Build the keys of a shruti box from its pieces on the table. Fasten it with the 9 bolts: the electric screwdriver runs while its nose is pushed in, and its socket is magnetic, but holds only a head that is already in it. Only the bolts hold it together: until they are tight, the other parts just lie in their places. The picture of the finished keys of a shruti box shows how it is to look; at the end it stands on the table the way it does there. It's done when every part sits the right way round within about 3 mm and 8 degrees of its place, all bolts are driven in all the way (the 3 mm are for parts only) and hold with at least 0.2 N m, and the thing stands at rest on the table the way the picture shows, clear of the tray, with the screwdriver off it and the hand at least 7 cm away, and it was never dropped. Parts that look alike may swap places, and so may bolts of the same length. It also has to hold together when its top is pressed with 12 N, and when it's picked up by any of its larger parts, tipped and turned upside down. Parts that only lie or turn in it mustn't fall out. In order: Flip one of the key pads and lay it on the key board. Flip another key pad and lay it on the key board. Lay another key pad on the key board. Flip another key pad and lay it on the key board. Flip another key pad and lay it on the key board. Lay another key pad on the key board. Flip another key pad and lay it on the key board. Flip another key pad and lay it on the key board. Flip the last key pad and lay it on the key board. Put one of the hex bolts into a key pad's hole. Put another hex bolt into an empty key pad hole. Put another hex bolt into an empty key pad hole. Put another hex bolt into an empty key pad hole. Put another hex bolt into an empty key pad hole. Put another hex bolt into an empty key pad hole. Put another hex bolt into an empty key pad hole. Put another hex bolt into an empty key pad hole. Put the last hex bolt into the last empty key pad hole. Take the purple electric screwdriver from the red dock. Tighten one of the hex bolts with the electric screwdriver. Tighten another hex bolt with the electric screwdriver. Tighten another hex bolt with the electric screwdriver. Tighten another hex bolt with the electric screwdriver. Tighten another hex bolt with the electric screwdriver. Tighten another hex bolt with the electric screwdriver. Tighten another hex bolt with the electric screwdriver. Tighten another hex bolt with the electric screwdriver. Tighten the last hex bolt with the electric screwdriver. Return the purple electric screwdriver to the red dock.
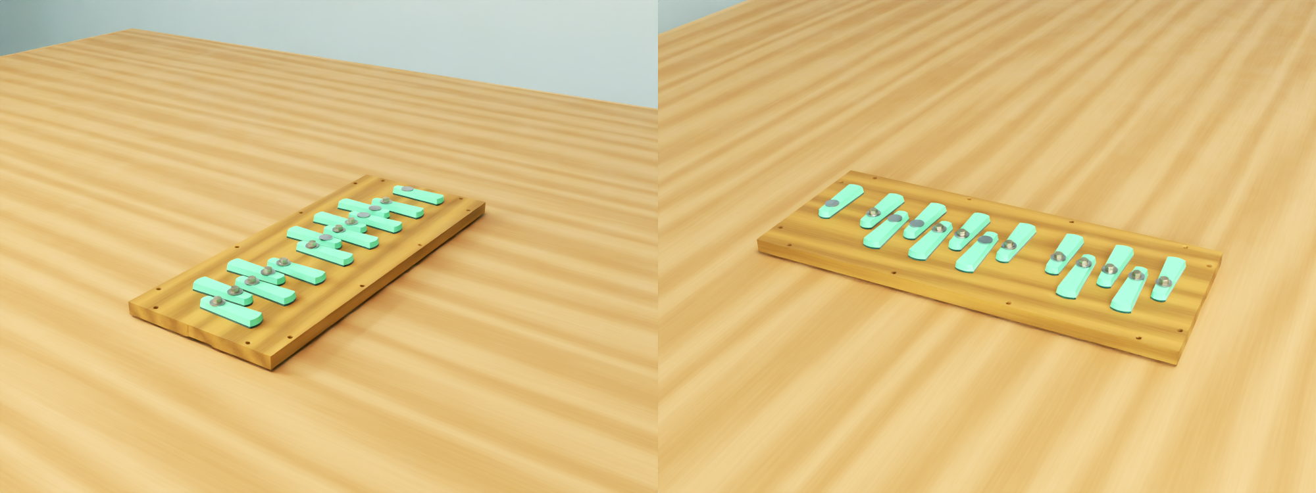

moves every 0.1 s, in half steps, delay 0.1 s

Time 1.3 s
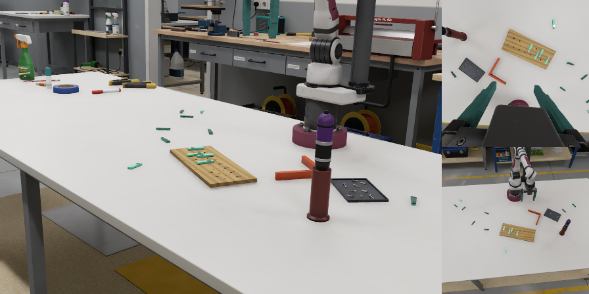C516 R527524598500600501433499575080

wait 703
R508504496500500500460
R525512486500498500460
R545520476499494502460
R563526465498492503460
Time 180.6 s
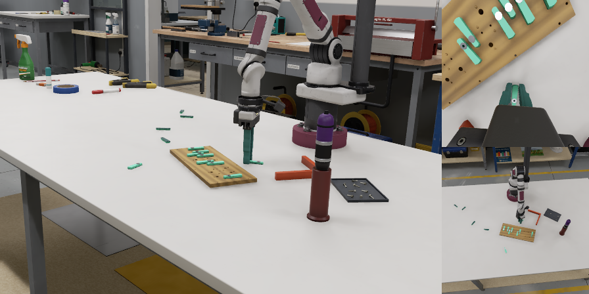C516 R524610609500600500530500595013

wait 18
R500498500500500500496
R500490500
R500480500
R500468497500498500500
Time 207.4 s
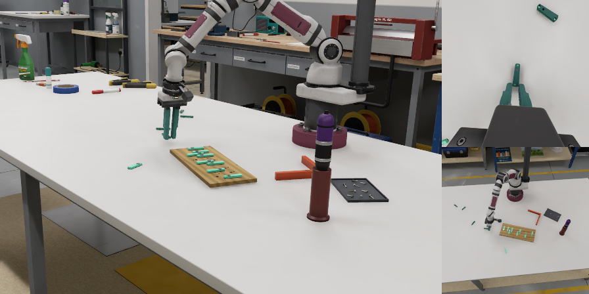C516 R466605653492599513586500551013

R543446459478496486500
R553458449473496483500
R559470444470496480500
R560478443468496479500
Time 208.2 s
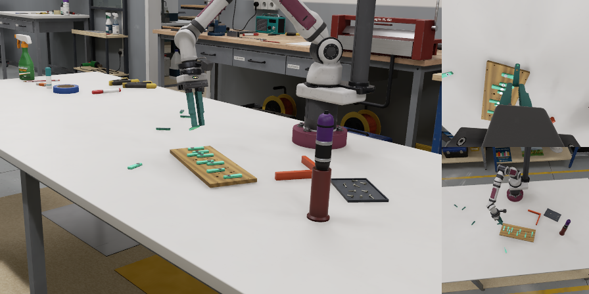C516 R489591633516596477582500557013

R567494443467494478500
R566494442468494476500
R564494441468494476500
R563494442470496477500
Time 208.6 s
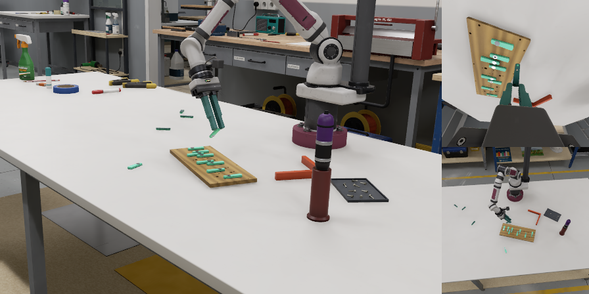C516 R505590619534583455580500560013

R563496439470496477500
R565500436468494476500
R565502439469494475500
R563504445471496476500
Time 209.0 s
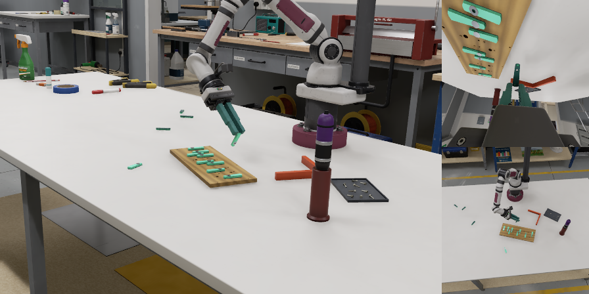C516 R519589606549564441577500563013

R559508447470496477500
R558510446471496476500
R557512447472496477500
R556514452474496478500
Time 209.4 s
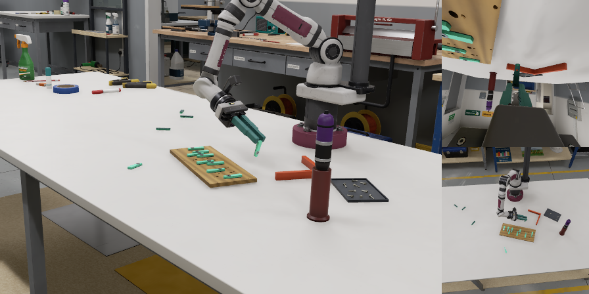C516 R532591594561541432575500566013

R541520468477496480500
R520526487482496484500
R497526508489498492500
R479522524
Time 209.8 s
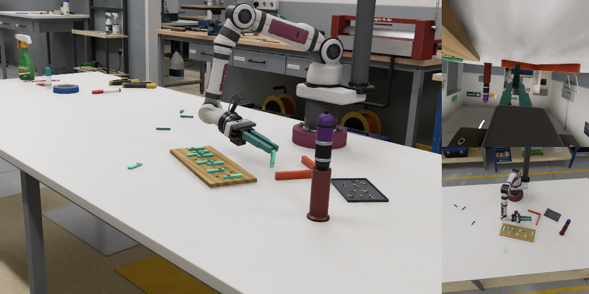C516 R539595589567521429573500569013

R472516531503502502500
R472512531508500506500
R475512527513500512500
R480510523520500517500
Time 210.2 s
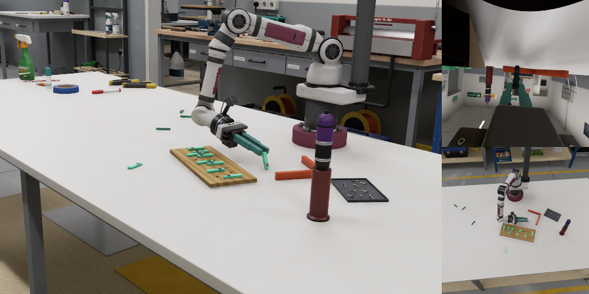C516 R534598595566523429573500568013

R483508520524500521500
R484508518528500523500
R486508515528500526500
R490508513528500526500
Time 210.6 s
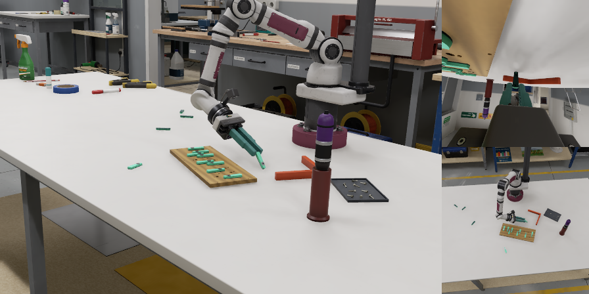C516 R529601600560548436573500568013

R492508511528498523500
R490508510528498523500
R490508510528500523500
R492508511528500523500
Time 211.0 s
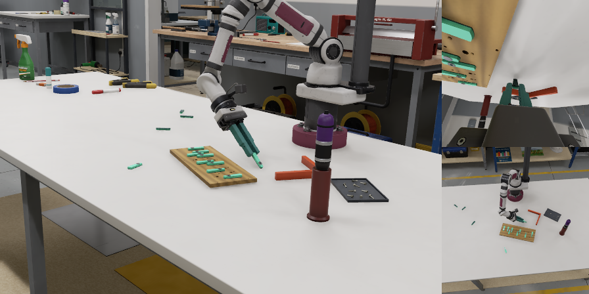C516 R527603602549570448573500568013

R493508510527500525500
R493510510527500525500
R493510510528498523500
R493510510528498523500
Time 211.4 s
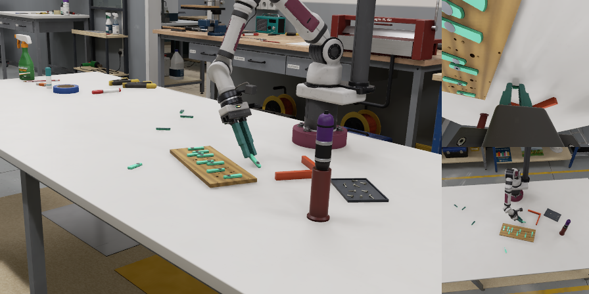C516 R525605604534587464573500568013

R494512508527500525500
R492514507527500525500
R494512505526500522500
R495510504523500520500
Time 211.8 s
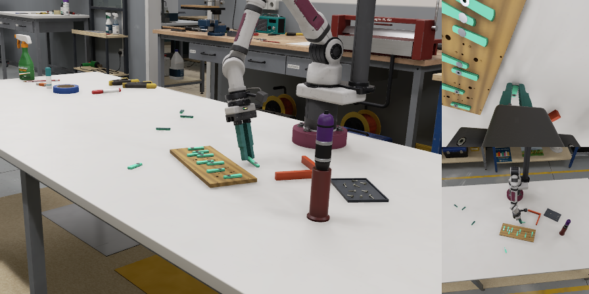C516 R524608606517597483573500568013

R495510504518500516500
R498510503515502514500
R499508502513502512500
R499506502512500511504
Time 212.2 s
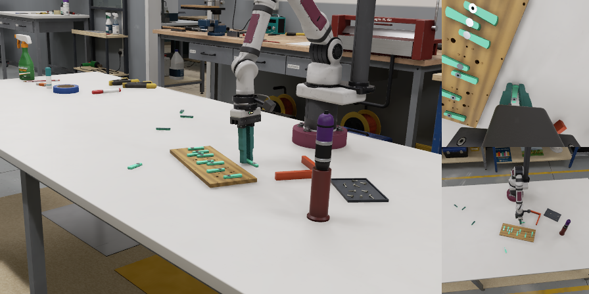C516 R523610606504600496573500568013

R499504502508500506500
hold
hold
R500500500500500500497
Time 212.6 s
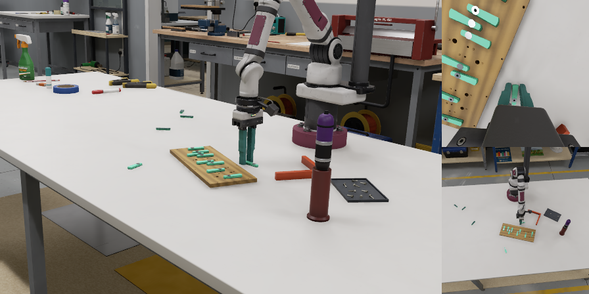C516 R523610607500600500573499568017

hold
R500500500500500500497
hold
hold
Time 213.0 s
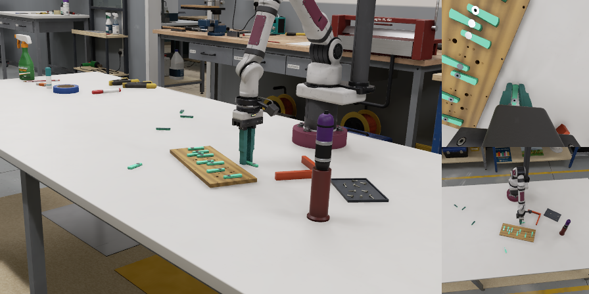C516 R523610607500600500573499568013

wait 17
R500500500500500500496
R502492501
R500482503
R497472500500498500500
R494462495500496500500
R486452479500480500500
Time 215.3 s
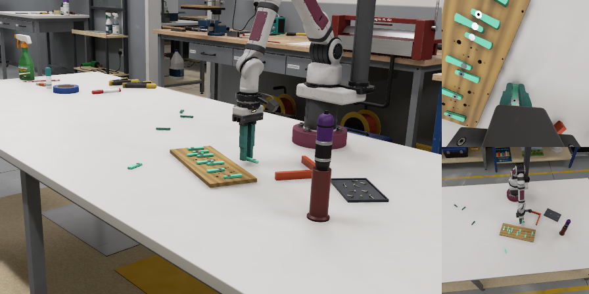C516 R522607607500600500573500569013

R477448458501462498500
R467460441501446498500
R458478429500436500500
R456492422500432500500
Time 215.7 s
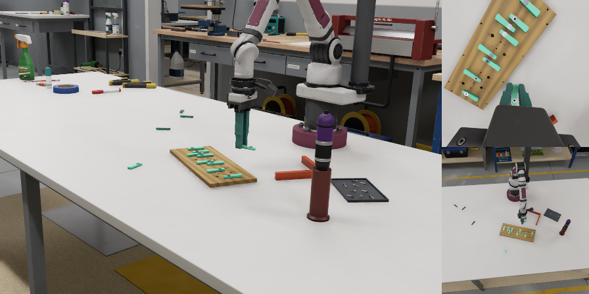C516 R518596599501600501553499585013

R458500419500430500500
R456504418498430499500
R457508421497430500500
R460522430499436502500
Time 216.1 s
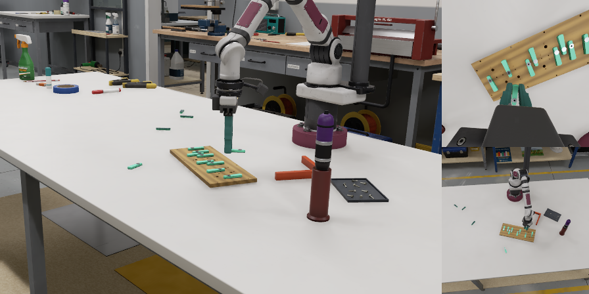C516 R509595581501600503503497600013

R466538442499446502500
R479544462496466502500
R490542480496484502500
R498528493
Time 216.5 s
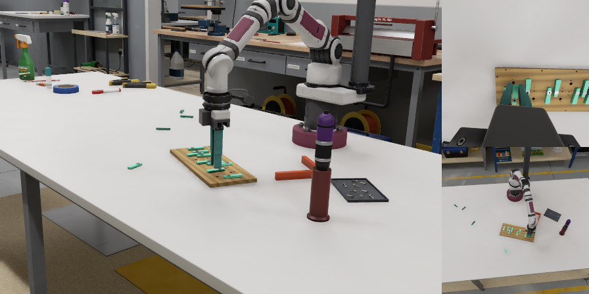C516 R502601570501600504466497594013

hold
hold
R500500500
hold
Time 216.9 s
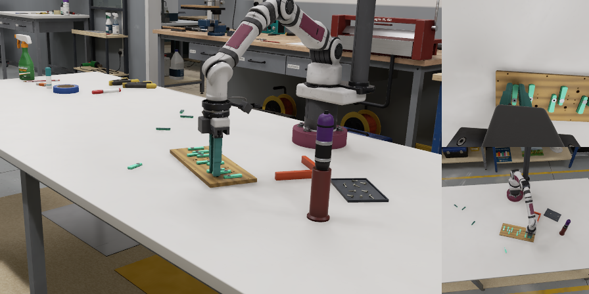C516 R502605568500600502463498593013

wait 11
R500504500
R499508502
hold
R498502499
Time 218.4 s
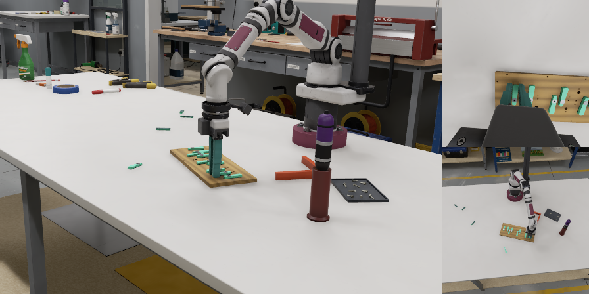C516 R502606568500600502463498593013

R500502497
hold
R500502500
R500504500500500500514
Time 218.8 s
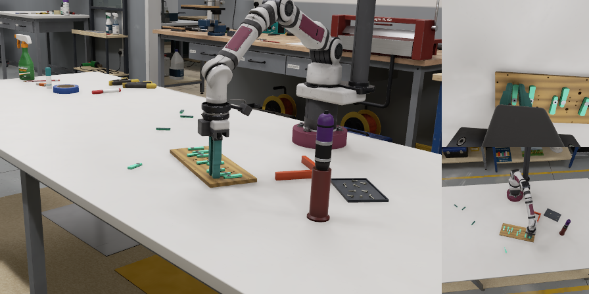C516 R501607568500600502463498593013

R500502500500500500511
hold
hold
hold
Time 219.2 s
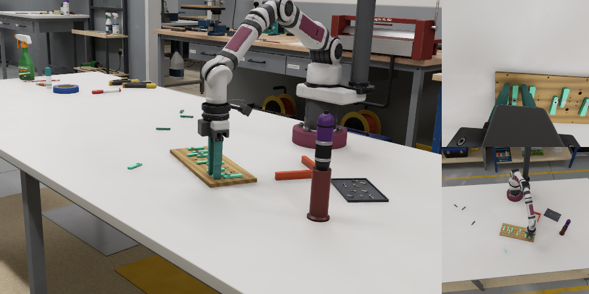C516 R501607568500600502463498593024

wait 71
R500498500
R500490500
R497478500
R492466504502496501500
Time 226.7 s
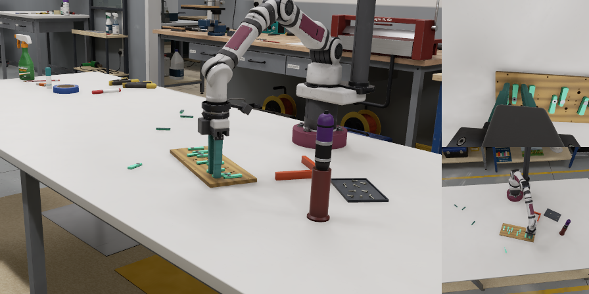C516 R501606568500600502463498593024

R476462512500492503500
R450462520498484506500
R429468529497478508500
R421478533497474508500
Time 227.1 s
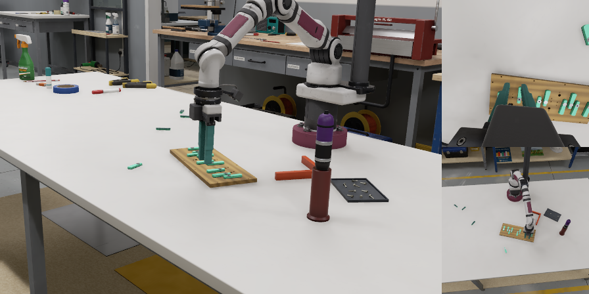C516 R493597571496600501454498589024

R418486534498472509500
R418494536497472510500
R417500538494470511500
R411506539494470511500
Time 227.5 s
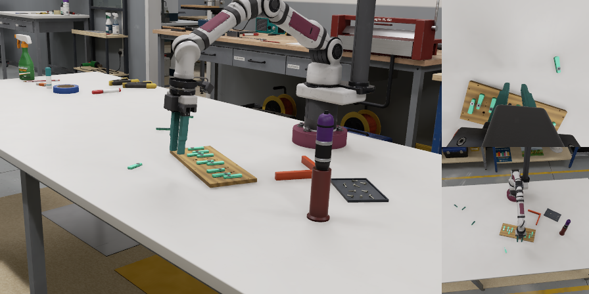C516 R475595579491600497437497577024

R410512538496472509500
R410516538494472508500
R418524536493474510500
R435536531494478508500
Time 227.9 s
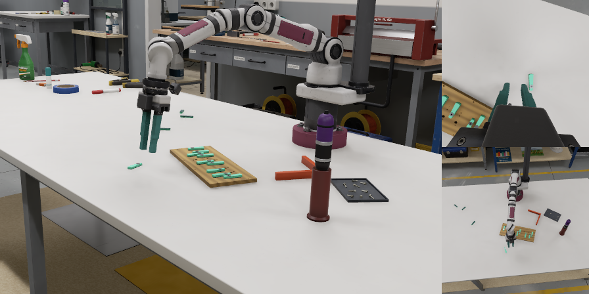C516 R456598587487599490422496562024

R453542523495484506500
R473540510
R487530500499498502500
hold
